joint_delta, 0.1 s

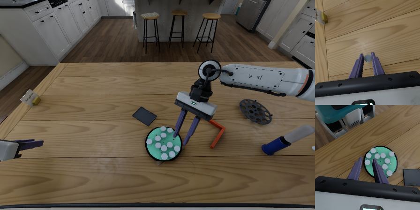R joints 84 37 -95 99 -65 81 -80, 348 -90 111, -44 27 -86, 65 76 -9, 35. L joints 44 110 -82 124 -128 30 35, 348 511 60, 48 11 -87, -7 -98 -16, 26. Torso joints 342. Base. Head 0 50. Camera 147 0 547, 64 0 -77, 0 -100 0

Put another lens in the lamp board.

R529544493482501528535500 L475455587561530653351498 T504 B500500500
